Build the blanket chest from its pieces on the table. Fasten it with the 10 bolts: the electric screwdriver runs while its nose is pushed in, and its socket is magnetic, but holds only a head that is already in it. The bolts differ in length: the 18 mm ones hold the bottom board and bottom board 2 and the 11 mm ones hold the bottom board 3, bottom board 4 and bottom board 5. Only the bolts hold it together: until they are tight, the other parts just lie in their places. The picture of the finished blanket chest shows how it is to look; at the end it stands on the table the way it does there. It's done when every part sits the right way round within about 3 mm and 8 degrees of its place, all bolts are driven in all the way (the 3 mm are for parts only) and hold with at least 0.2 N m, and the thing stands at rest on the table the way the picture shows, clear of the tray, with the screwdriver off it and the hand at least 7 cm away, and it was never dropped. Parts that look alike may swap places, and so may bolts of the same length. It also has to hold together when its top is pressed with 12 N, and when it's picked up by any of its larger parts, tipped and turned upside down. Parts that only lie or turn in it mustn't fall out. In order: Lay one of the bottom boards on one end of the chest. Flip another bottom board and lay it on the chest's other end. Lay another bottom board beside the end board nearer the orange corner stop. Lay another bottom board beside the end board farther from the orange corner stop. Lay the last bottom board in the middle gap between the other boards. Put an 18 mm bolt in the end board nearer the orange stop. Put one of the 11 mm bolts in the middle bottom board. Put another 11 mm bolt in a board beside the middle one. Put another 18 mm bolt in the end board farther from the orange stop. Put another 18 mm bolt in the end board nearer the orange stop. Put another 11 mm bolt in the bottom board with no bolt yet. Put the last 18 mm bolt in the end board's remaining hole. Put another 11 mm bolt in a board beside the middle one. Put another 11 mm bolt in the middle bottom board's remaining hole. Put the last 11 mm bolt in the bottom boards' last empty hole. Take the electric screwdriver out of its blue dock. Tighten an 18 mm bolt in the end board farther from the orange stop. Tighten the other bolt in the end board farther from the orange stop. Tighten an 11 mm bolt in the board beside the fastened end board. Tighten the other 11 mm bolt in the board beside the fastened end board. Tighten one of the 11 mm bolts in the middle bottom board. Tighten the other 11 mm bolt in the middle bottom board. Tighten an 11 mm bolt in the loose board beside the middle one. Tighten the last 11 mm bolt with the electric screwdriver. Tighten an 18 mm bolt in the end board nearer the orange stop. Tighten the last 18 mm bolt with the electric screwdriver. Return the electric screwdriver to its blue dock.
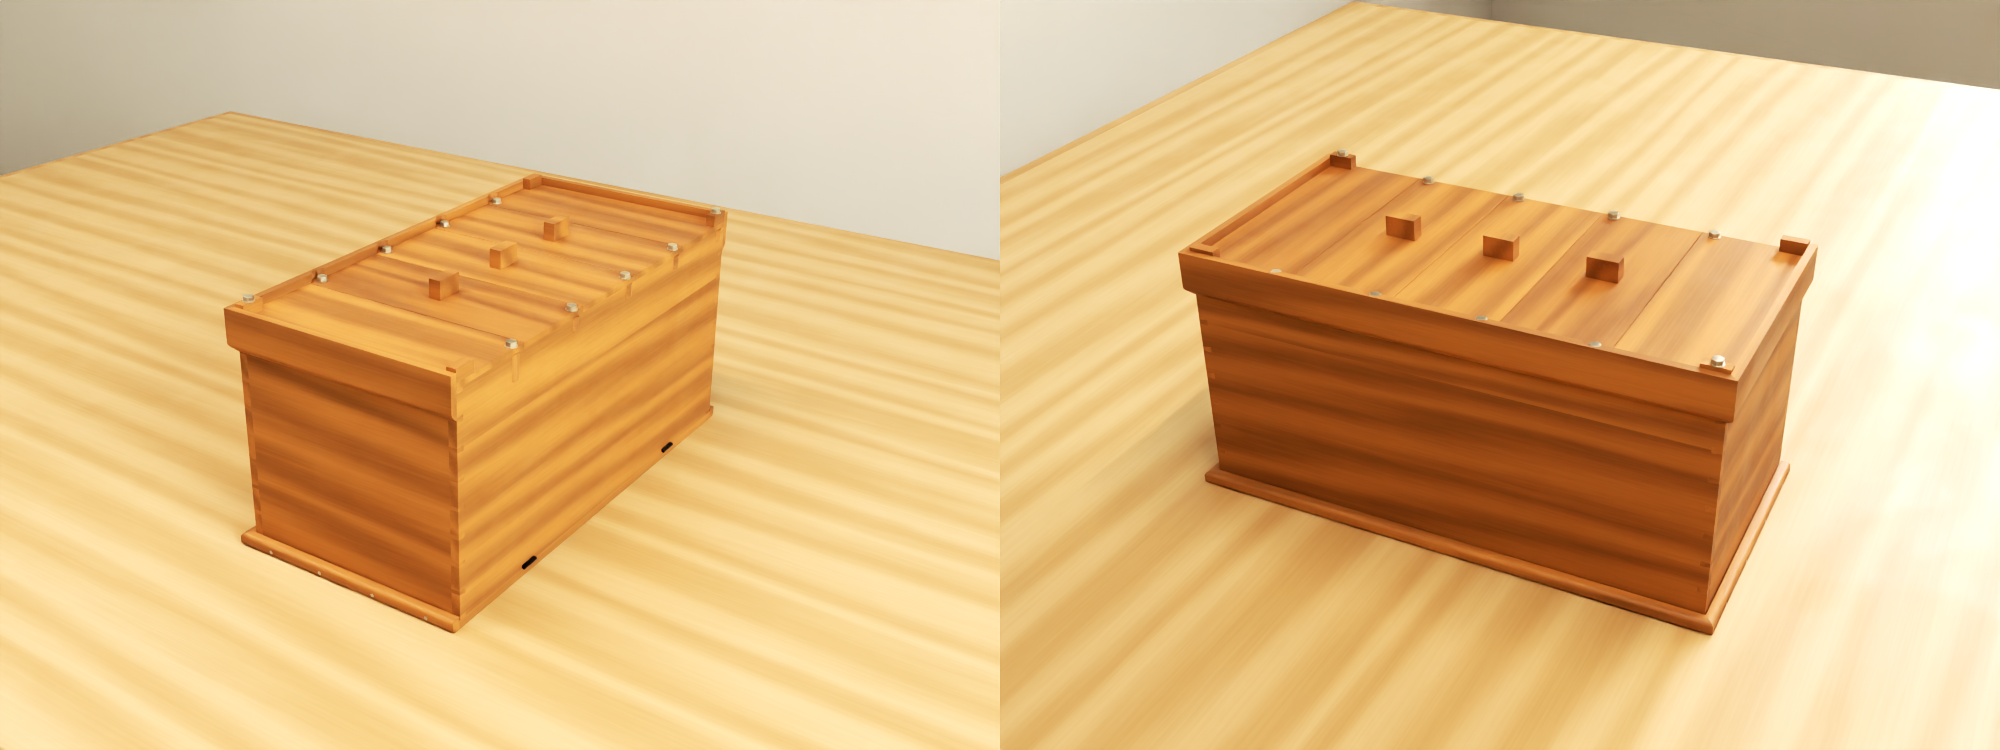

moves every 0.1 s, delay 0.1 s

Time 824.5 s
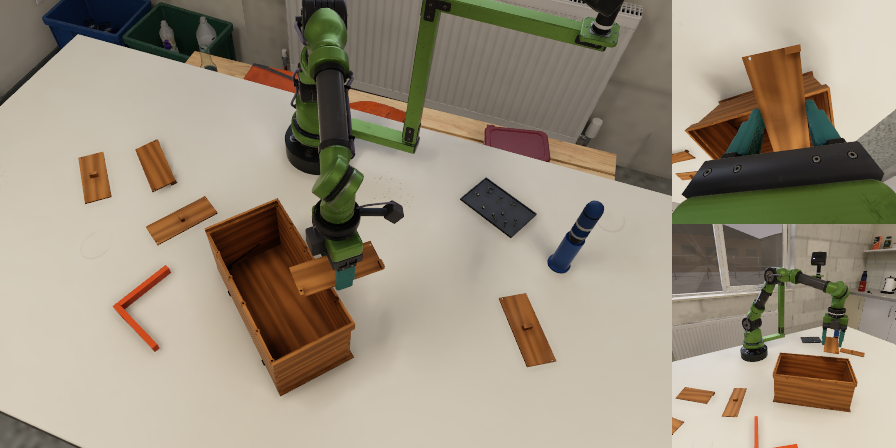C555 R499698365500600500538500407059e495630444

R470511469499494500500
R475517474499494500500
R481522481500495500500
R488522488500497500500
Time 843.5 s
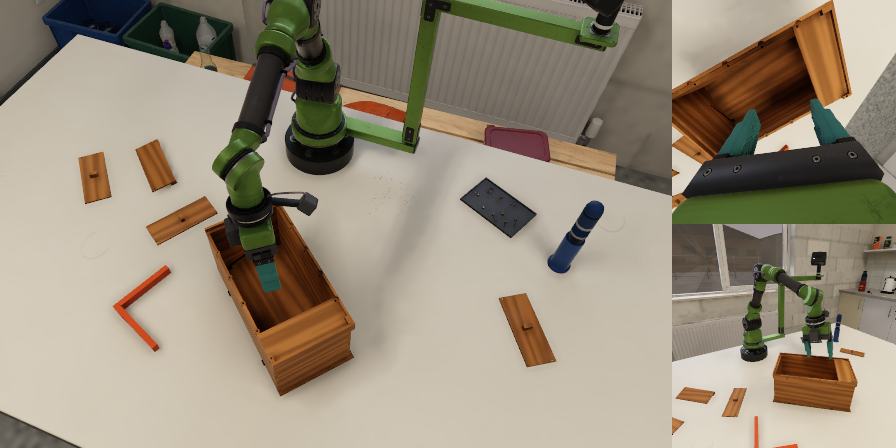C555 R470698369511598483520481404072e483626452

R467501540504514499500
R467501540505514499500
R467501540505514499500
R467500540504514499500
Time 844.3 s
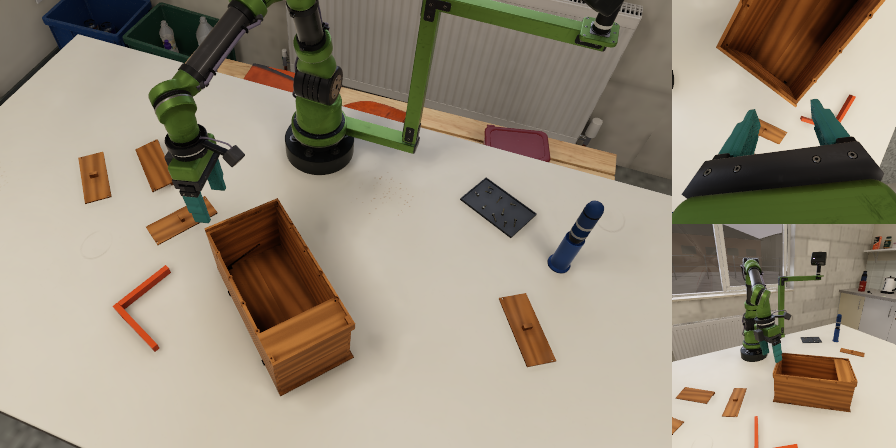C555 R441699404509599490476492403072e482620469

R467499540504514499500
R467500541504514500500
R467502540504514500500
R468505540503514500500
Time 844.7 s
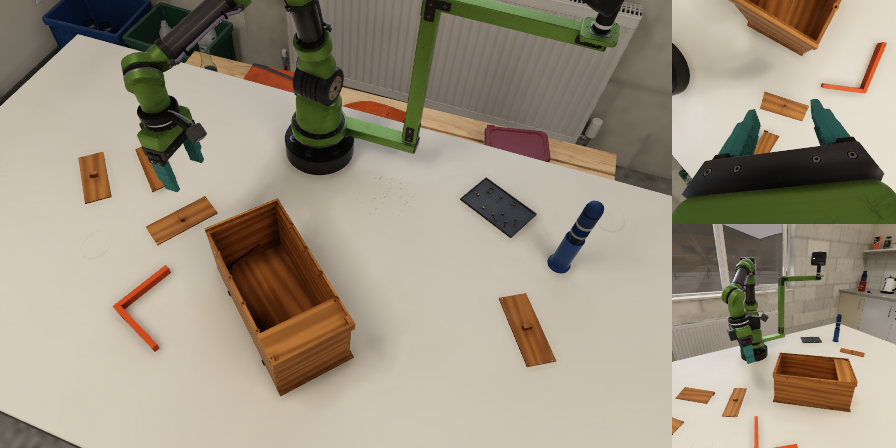C555 R426699422509599494456498410072e480620472

R468510539503514500500
R469515537504514500500
R472521534504514501500
R475528532504514501500
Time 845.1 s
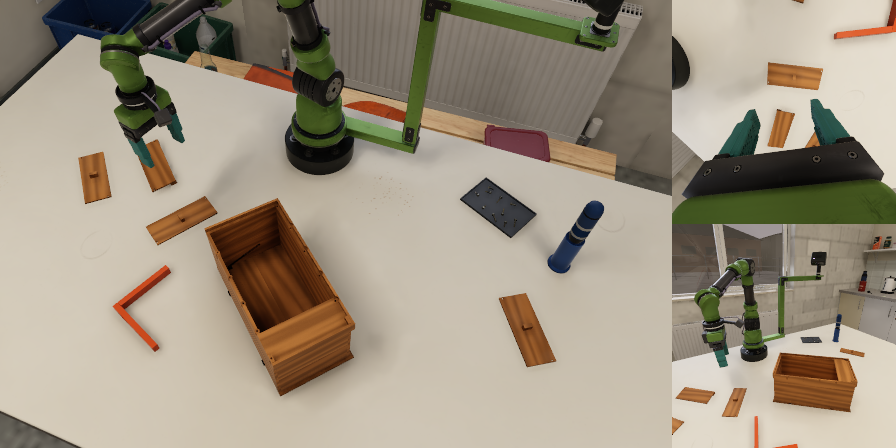C555 R412703439508600497437503422072e475621470

R477534528503514501500
R480539524503514501500
R484543520503514501500
R488545515503513501500
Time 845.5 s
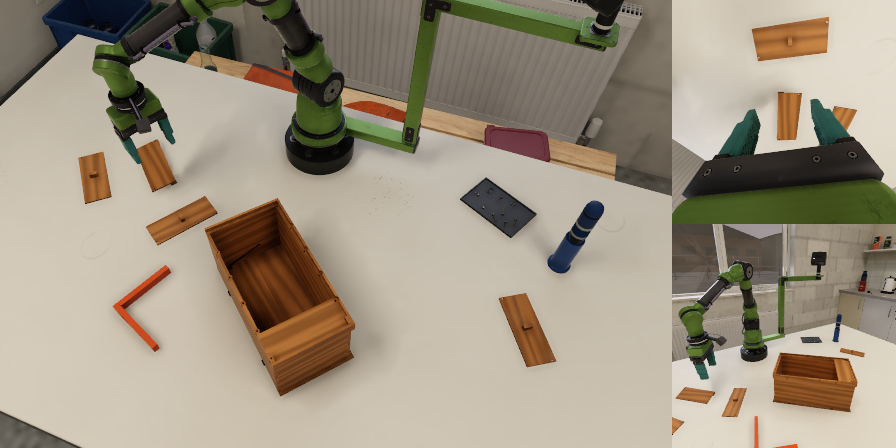C555 R402717451507600500422506437072e466625465

R492542510503511501500
R495536506502509501500
R497526503501506501500
R500516500501503501500
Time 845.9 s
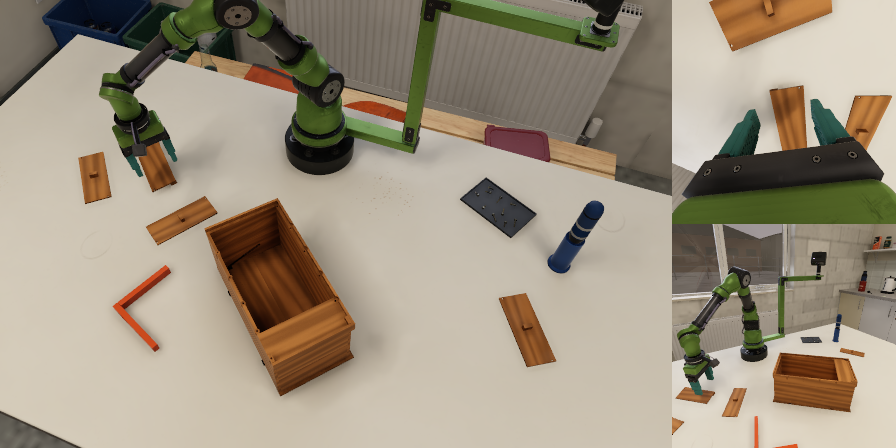C555 R398736456506600503412507452072e456632458

R501508499
R500502500500500500500
hold
hold
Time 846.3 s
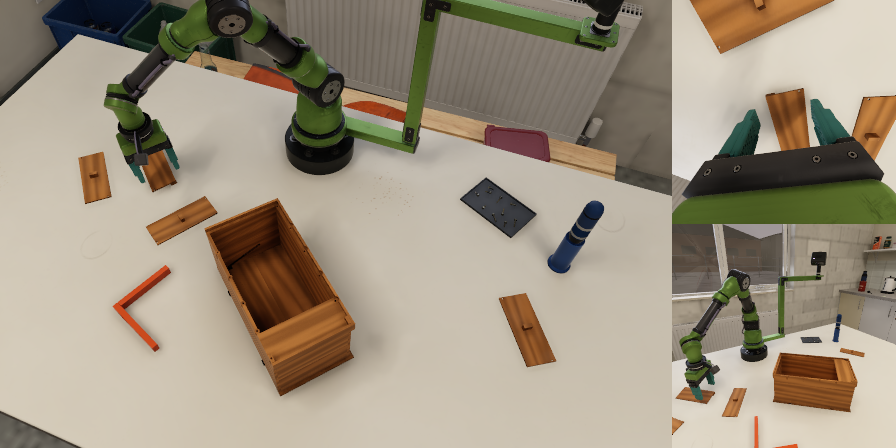C555 R398740457506600504411507455072e454633457

hold
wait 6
R501503498
R502506496
R502510494
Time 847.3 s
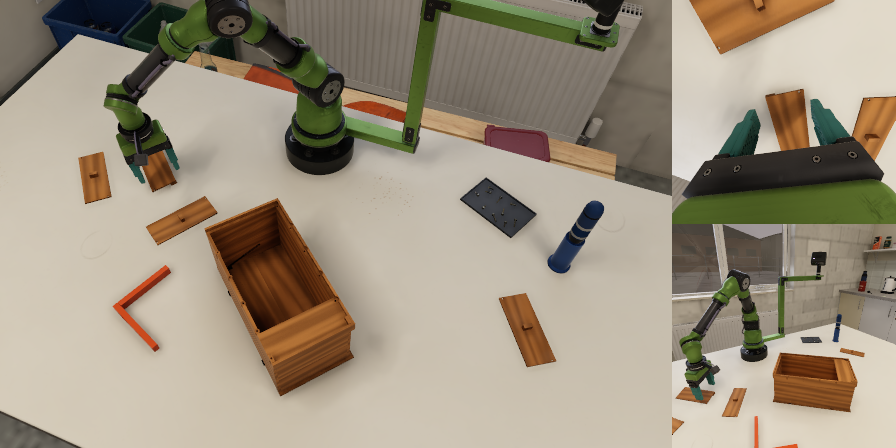C555 R398741456506600504411507455072e454633457

R502514492
R503515493
R502514496
R500510498
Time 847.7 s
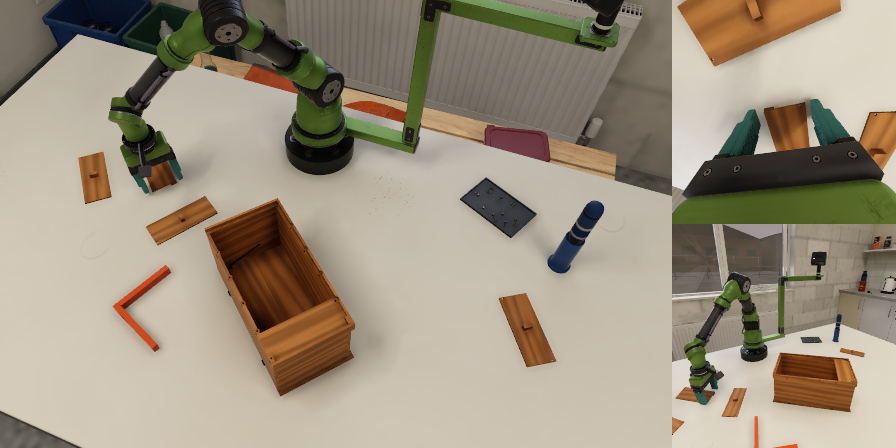C555 R399747453506600504411507455072e452636454

R500506500
R500503500
hold
hold
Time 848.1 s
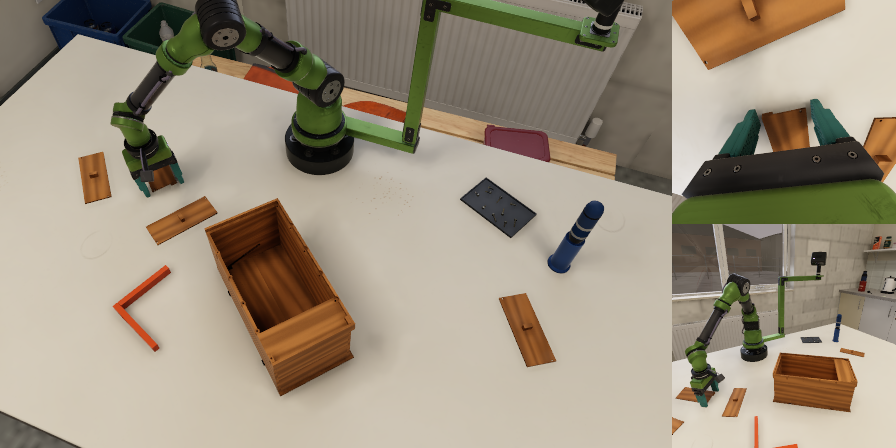C555 R399749453506600504411507455072e451637453

R500500500500500500484
hold
hold
hold
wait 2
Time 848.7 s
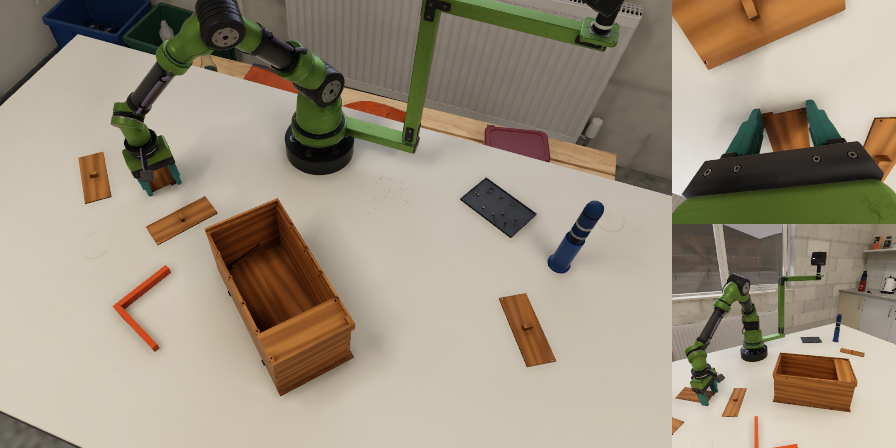C555 R399749453506600504411507455059e451637453

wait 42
R500499500
R500497500
R500494500
R500491500
R500487501502497499500
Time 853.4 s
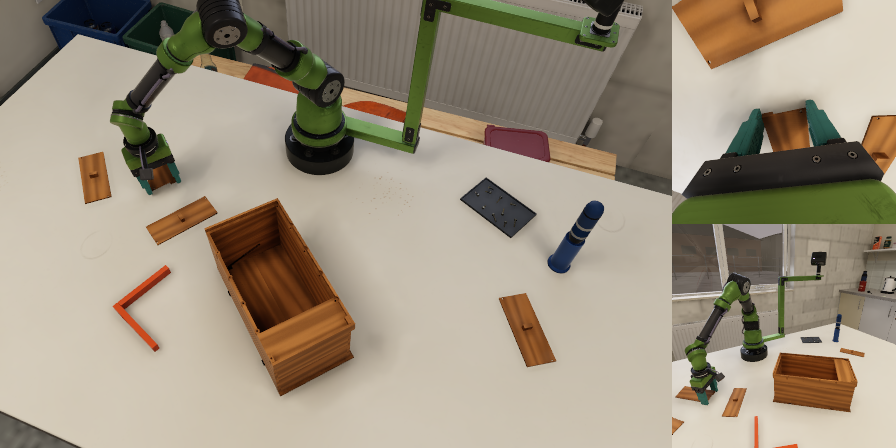C555 R399747453506600503411507455059e451636453

R500483502505493497500
R500478503507488495500
R501475504510482493500
R502472505512477490500
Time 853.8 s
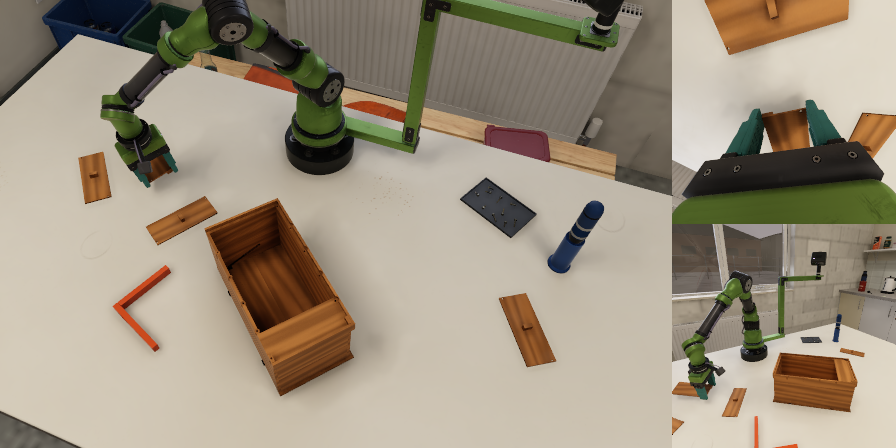C555 R399739454510599513419515443059e454635453

R502471505514474488500
R501470505514474485500
R501469505514475483500
R501469506513475482500
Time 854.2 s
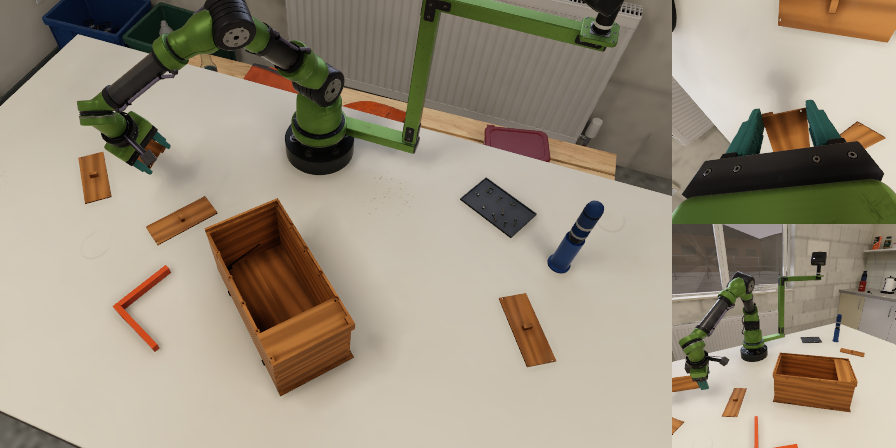C555 R400725456519591538451542424059e455636451

R502469506512476480500
R501469507512477478500
R501469507512479476500
R501469507511480475500
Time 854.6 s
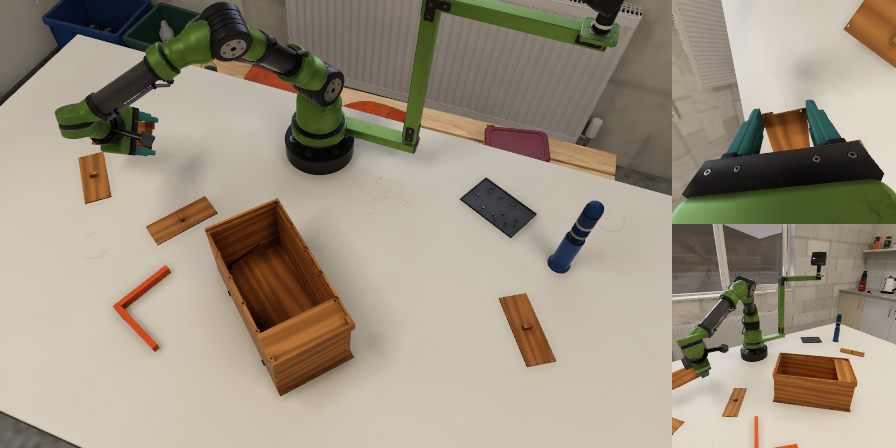C555 R400711459526574562496565424059e453639447

R500469509510481473500
R499470511510483472500
R499474512510485471500
R499482514510487470500
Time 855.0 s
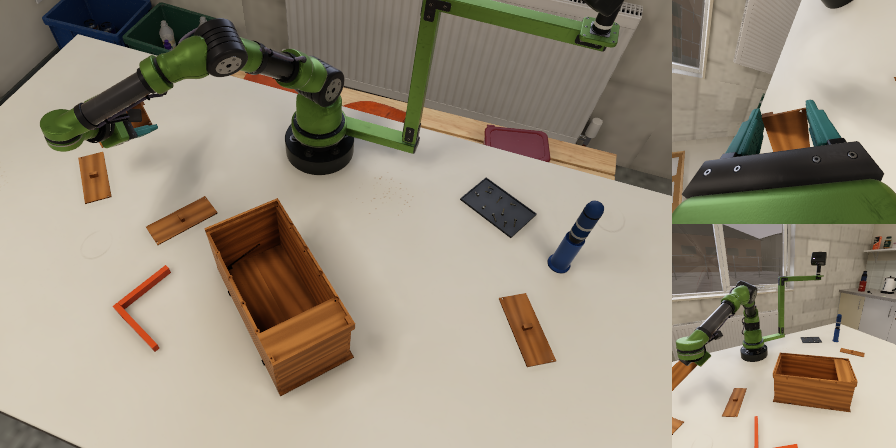C555 R400698463532551580542568439059e451643443

R498491515509488469500
R498502515509490468500
R498512514509493468500
R498519511508495468500
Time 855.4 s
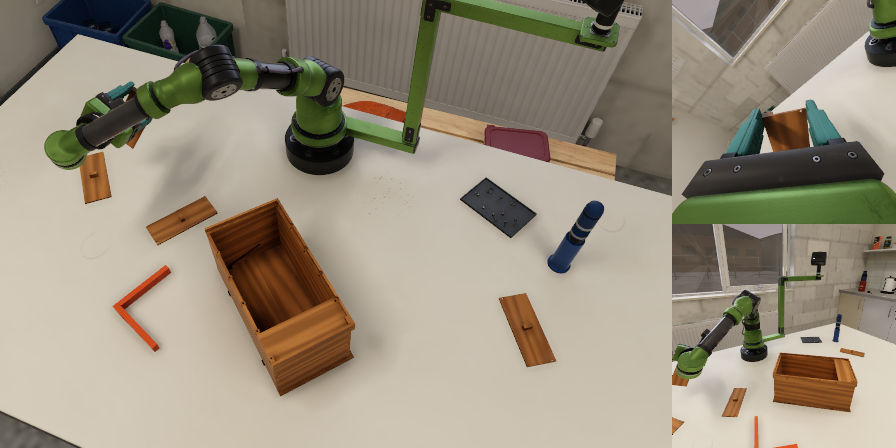C555 R399695470536522591578546458059e448651437

R498523507507496469500
R499524504507498472500
R499523502506499477500
R499522501503500484500
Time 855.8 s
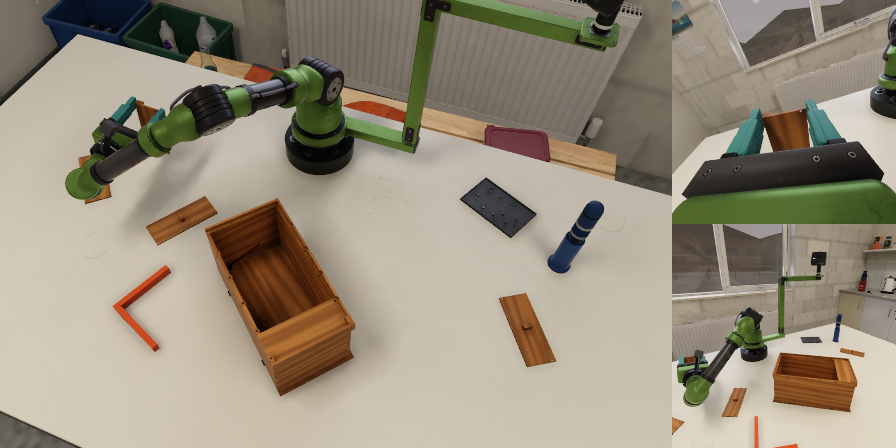C555 R398705472536495593593512464059e444667430

R499521501502500490500
R500517500497500497500
R499508497489500503500e495483511
R498502494483500507500
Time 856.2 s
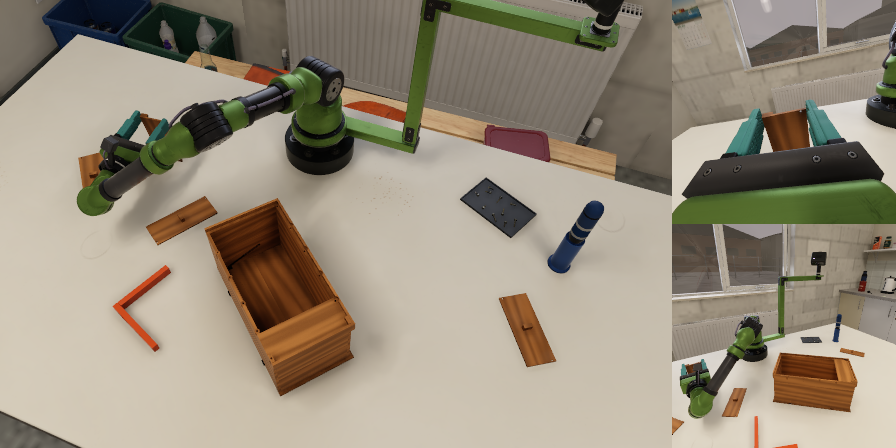C555 R398713472535492593594500465060e441675428

R498502494481500508500
R498502494481500507500
R498502494481500507500
R498503495481500507500
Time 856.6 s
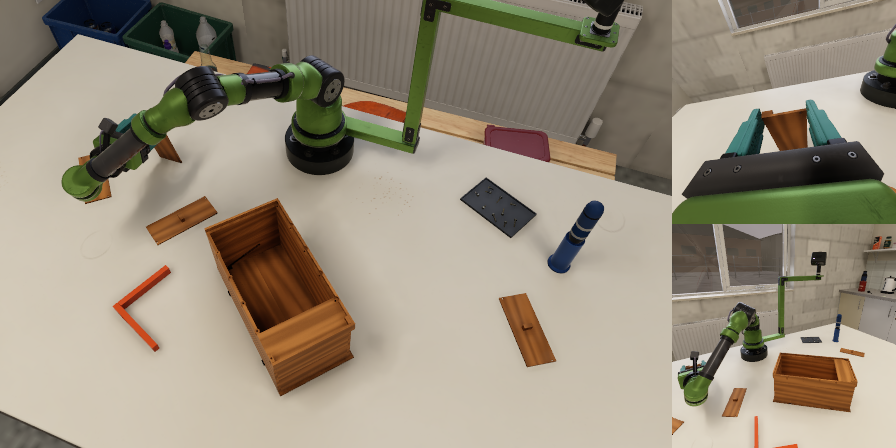C555 R397714470534522591594500465060e441662436

R498503495482500507500
R498503494482500507500
R498503494481500507500
R498503494482500507500
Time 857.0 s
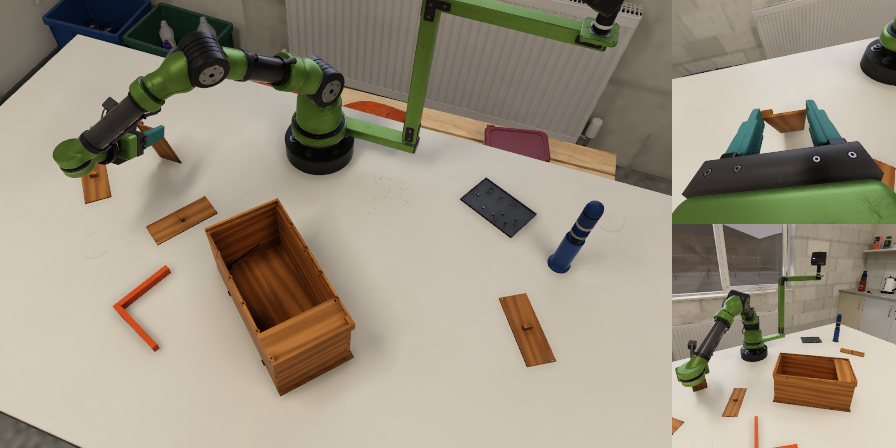C555 R396715467530550581594500465060e442650444

R497504493483501506500
R496505490484501506500
R495506487485500505500
R495507485486500505500
